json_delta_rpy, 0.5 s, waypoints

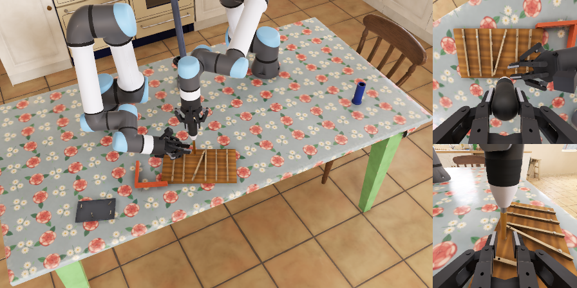R 449 -191 827, 16 90 -41, 99 -17 1, 26. L 454 -151 955, 4 -2 -100, -42 -91 0, 35. Camera 1603 -565 2151, -62 28 -73, 42 91 -1

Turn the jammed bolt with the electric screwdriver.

{"right": {"position": {"x": 0.1, "y": 0.0, "z": 0.0}}, "left": {"position": {"x": -0.1, "y": 0.1, "z": -1.2}, "rotation": {"roll": 0.1, "pitch": 0.0, "yaw": 0.0}, "grip": 0.30}}
